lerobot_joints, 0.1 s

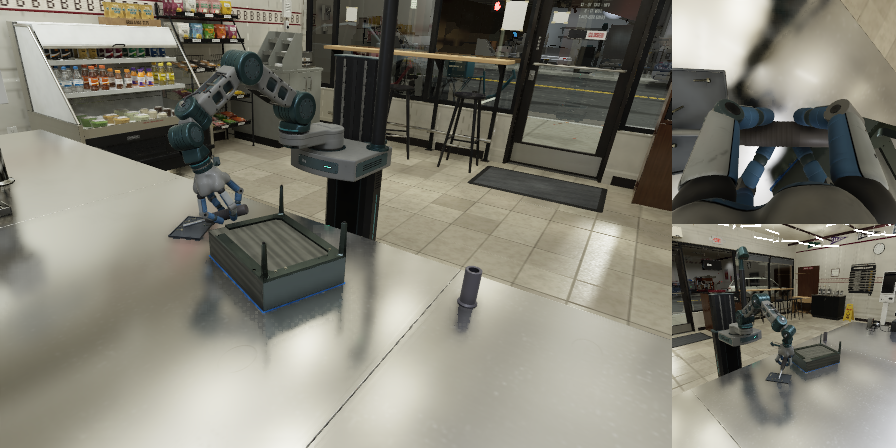R joints 8 -4 51 82 -25 65 -60, 594 30 823, -33 20 -92, 25 96 12, 41, tips 0 -31 155, 30 0 155, 0 29 155, -30 0 155. Torso joints 584. Base. Camera 1423 970 1358, -76 -50 -41, -57 82 5
{"j1.pos": 7.8, "j2.pos": -3.9, "j3.pos": 51.3, "j4.pos": 82.2, "j5.pos": -24.7, "j6.pos": 64.7, "j7.pos": -59.9, "grip.pos": 26, "thumb_x.pos": 0.0, "thumb_y.pos": -30.6, "thumb_z.pos": 155.4, "index_x.pos": 30.2, "index_y.pos": 0.0, "index_z.pos": 155.1, "middle_x.pos": 0.0, "middle_y.pos": 29.4, "middle_z.pos": 155.2, "ring_x.pos": -29.5, "ring_y.pos": 0.0, "ring_z.pos": 155.1, "t1.pos": 583.6, "forward.pos": 0.0, "left.pos": 0.0, "turn_left.pos": 0.0}

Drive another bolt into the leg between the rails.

{"j1.pos": 7.8, "j2.pos": -3.9, "j3.pos": 51.1, "j4.pos": 82.3, "j5.pos": -24.9, "j6.pos": 64.8, "j7.pos": -59.7, "grip.pos": 16, "thumb_x.pos": 1.0, "thumb_y.pos": -11.1, "thumb_z.pos": 146.6, "index_x.pos": -1.6, "index_y.pos": -1.0, "index_z.pos": 137.3, "middle_x.pos": 6.0, "middle_y.pos": -2.5, "middle_z.pos": 137.2, "ring_x.pos": -0.5, "ring_y.pos": -1.0, "ring_z.pos": 139.1, "t1.pos": 583.7, "forward.pos": 0.0, "left.pos": 0.0, "turn_left.pos": 0.0}
